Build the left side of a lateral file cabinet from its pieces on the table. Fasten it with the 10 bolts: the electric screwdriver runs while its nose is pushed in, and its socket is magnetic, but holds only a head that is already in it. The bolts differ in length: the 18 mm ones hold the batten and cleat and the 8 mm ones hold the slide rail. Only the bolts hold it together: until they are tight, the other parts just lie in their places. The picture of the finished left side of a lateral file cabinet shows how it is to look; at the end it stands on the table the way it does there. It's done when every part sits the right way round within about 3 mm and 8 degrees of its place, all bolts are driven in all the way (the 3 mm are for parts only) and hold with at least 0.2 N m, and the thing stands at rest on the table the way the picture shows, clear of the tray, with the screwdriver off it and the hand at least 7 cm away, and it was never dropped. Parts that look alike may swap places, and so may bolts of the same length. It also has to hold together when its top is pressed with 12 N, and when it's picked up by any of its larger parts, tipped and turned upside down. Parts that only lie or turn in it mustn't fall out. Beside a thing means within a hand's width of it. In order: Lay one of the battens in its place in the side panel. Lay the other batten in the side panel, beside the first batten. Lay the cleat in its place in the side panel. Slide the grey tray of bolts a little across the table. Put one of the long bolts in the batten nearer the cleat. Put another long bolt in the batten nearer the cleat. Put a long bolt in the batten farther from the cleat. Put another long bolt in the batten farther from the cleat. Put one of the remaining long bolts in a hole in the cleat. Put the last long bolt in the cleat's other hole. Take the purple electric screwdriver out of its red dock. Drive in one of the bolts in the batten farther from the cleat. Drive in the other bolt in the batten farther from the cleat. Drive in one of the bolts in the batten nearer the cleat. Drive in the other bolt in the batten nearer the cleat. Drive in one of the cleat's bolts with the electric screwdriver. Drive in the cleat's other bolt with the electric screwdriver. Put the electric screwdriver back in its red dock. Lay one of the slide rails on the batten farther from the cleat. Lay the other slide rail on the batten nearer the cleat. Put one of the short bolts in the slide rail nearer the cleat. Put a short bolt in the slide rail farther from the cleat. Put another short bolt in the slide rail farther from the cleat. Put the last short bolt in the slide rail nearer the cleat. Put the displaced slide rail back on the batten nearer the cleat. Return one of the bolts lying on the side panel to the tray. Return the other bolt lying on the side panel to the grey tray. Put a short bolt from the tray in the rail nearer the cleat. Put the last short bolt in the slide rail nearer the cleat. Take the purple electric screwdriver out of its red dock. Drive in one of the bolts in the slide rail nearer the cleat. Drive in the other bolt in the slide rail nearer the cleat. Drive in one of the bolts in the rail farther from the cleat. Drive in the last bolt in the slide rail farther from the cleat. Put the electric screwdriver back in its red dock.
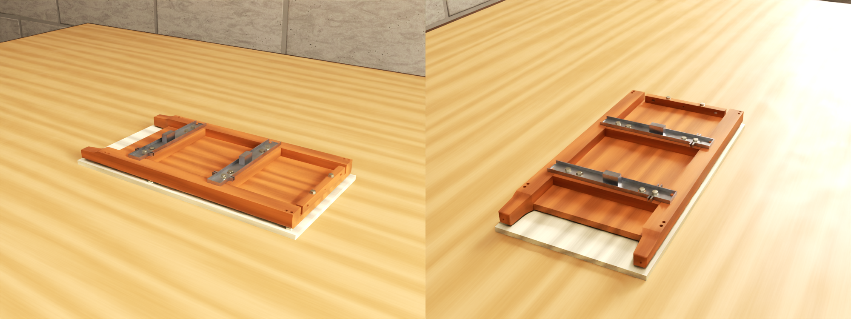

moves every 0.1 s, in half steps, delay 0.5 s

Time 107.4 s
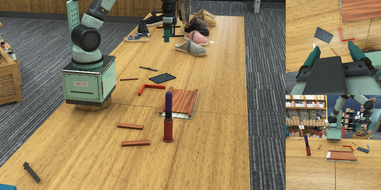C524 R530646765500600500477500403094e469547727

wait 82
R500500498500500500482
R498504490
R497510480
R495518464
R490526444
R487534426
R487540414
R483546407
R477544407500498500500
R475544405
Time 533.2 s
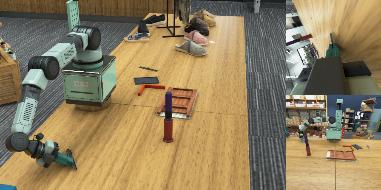C524 R420714567578558525445582482004e392629613

R500500500500500500514
R502498500500500500506
R504494500
hold
R498500500
R494498498
R492494498
R492492496
R492494496
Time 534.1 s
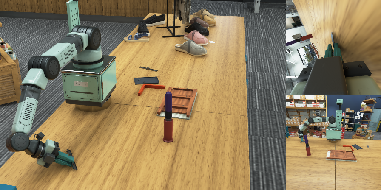C524 R420713567578558525445582482009e392628613

R492496498
R494496498
R496496498
hold
hold
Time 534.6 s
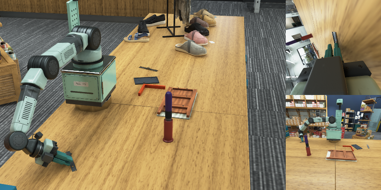C524 R418712566578558525445582482009e391628613

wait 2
R500494500
R500486500
R500474502498500504500
R502464508496500512540
R502464514491498528540
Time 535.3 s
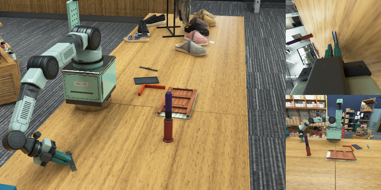C524 R418711566578558525445582482009e391628613

R501476524486498547540e554360500
R499486530482498559540
R497492532480498563540
R495494530480498563538
R497494530480498561500
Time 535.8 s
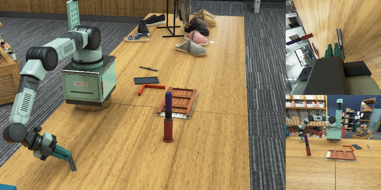C524 R418704567571567523437575479009e393611613

R497496526484498553500
R497498520486498545500
R498502512491498530500
R500508506495498516500
R500510504
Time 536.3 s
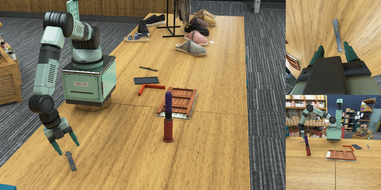C524 R417702576524597508409525468076e417579618

R502508502
hold
hold
hold
hold
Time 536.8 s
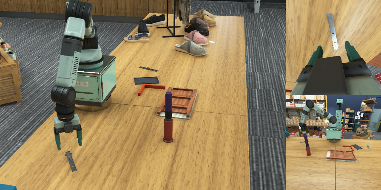C524 R417703579500600499406500466076e432575620

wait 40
R500502498500500500460
R500510492500500500460
R502520486500500500460
R503532476500498500460
R503538472
R501532480
R500520492
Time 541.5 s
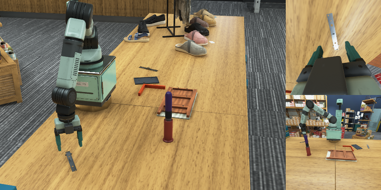C524 R417704578500600499406500466066e432576619

R500510498
R500504500
hold
hold
hold
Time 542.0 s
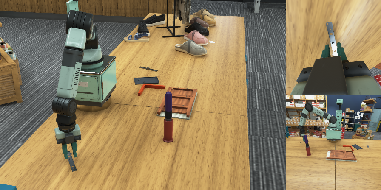C524 R418712573500600500406500465026e432585615

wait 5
R500502500
R500506500
R500508500
R500508500
R500508502
R500508502
R500506500
hold
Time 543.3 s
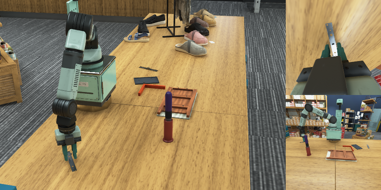C524 R418713573500600499406500465026e431586615

hold
R500500500500500500474
hold
hold
hold
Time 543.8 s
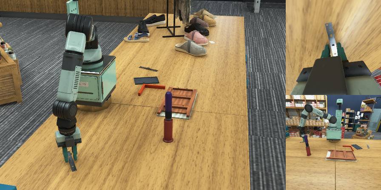C524 R418715573500600499406500465026e431587614

hold
hold
hold
hold
hold
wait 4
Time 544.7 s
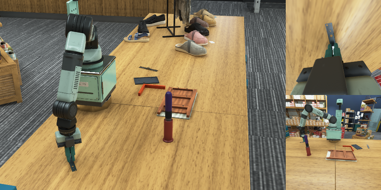C524 R418715573500600499406500465007e431587614

hold
R500496500
R500488500
R504476504500496500500
R512462514500486500500
R529460525500472500500
R548470544502454502500
R562482558502438502500
R566490562500434500500
R570492566500432498500
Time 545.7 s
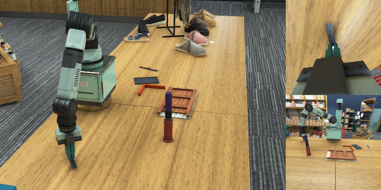C524 R419710574500600499408500460007e432582616

R568496564500434500500
R568498564500434500500
R572496566502430500500
R568496564502432500500
R566496562500434500500
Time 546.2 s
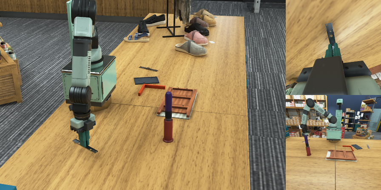C524 R435705590500600499443499418007e437572623

R566494562500434500500
R570494564500432500500
R568494564500434500500
R570494566502432500500
R570494566502432500500
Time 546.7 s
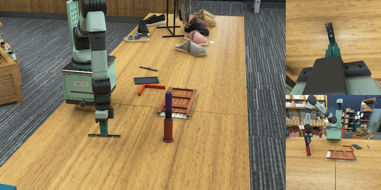C524 R454704607500600499504499400007e447567629

R568496564500432500500
R570496564500432498500
R566496562500434500500
R566496564500434500500
R568496564500434500500
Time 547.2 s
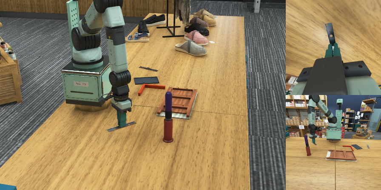C524 R472703625500600500563500423007e462564639

R568496564500432500500
R568496564500432500500
R568496564502432500500
R568494564502432500500e529502539
R568494564500434498500
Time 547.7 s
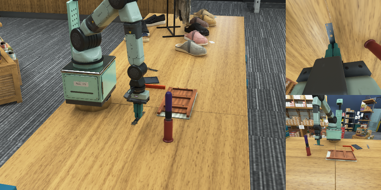C524 R491701643500600500597500477007e476563652

R568494562500434498500
R568494562500434500500
R570494566500432500500
R566494564500434500500
R568498564500432500500
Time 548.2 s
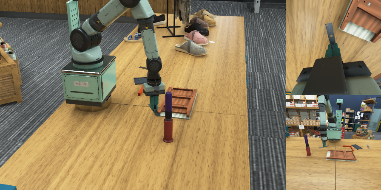C524 R510700661500600500591500541007e485564664

R560504554502440498500
R548516544502454498500
R533524531500470500500
R517524517500484500500
R504518502
